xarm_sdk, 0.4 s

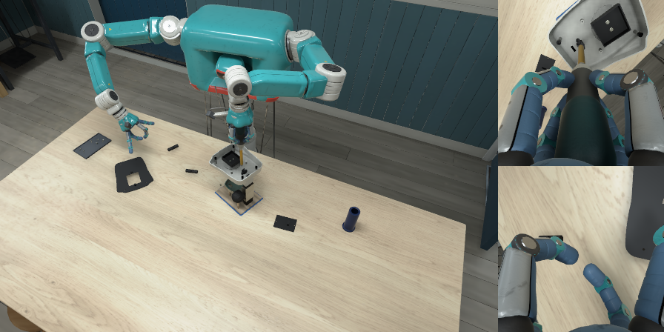R 370 -319 117, 0 53 -85, 3 -85 -53, 12, tips 0 -13 111, 96 0 109, 0 13 112, -94 0 110. L 484 165 352, -4 -1 -100, -33 -94 2, 22, tips 0 20 122, 17 0 122, 0 -16 123, -18 0 123. Base. Camera 1230 432 1079, -64 -21 -74, -30 96 -1
right.set_servo_cartesian([369.6, -319.2, 116.9, -147.8, -0.8, 1.3])
right.set_gripper_position(83)
right.move_thumb(0.0, -12.8, 111.3)
right.move_index(95.5, 0.0, 109.2)
right.move_middle(0.0, 12.9, 111.7)
right.move_ring(-94.1, 0.0, 110.4)
left.set_servo_cartesian([484.3, 164.5, 352.3, 179.0, 1.8, -19.4])
left.set_gripper_position(151)
left.move_thumb(0.0, 20.0, 122.5)
left.move_index(17.3, 0.0, 122.4)
left.move_middle(0.0, -15.8, 122.7)
left.move_ring(-18.1, 0.0, 122.8)
base.move(0.0, 0.0, 0.0)

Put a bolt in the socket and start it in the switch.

right.set_servo_cartesian([367.5, -413.6, 95.5, -162.4, 14.3, -38.2])
right.set_gripper_position(84)
right.move_thumb(0.0, -13.2, 111.3)
right.move_index(97.7, 0.0, 107.7)
right.move_middle(0.0, 12.6, 111.7)
right.move_ring(-97.2, 0.0, 107.4)
left.set_servo_cartesian([484.0, 164.2, 331.3, 179.4, 1.3, -20.1])
left.set_gripper_position(52)
left.move_thumb(2.0, -3.0, 109.4)
left.move_index(-13.6, 1.0, 100.5)
left.move_middle(9.0, 16.1, 99.7)
left.move_ring(9.9, 1.0, 104.7)
